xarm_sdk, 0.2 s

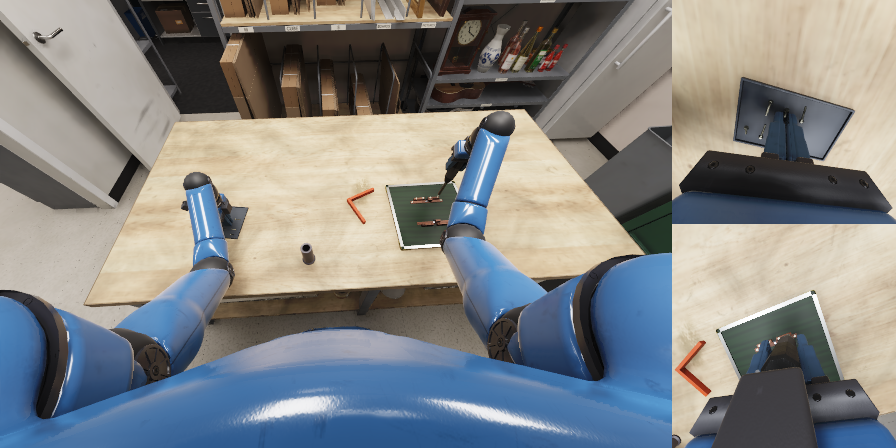R 665 -461 196, 33 -6 -94, -17 -99 0, 37. L 587 398 18, -1 0 -100, 100 -4 -1, 5. Base. Camera 99 -4 773, 52 -3 -86, -6 -100 0
right.set_servo_cartesian([665.1, -461.2, 196.1, 179.9, -19.8, -9.7])
right.set_gripper_position(337)
left.set_servo_cartesian([587.3, 397.8, 18.0, -179.7, 0.1, 87.6])
left.set_gripper_position(49)
base.move(0.0, 0.0, 0.0)

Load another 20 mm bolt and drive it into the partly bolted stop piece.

right.set_servo_cartesian([665.4, -460.3, 197.7, 179.8, -19.8, -9.7])
right.set_gripper_position(246)
left.set_servo_cartesian([587.7, 400.8, 16.6, -179.7, 0.1, 87.6])
left.set_gripper_position(70)
base.move(0.0, -0.1, 0.0)
